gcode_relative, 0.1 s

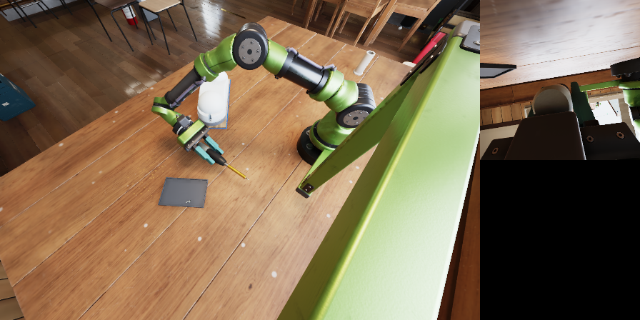R 254 302 62, -88 -5 -47, 6 -100 0, 34. Camera 21 451 527, 30 -36 -88, -77 -64 0

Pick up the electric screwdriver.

G91 G1 X-0.4 Y0.3 Z14.1 A0.0 B0.0 C0.0 S24.5
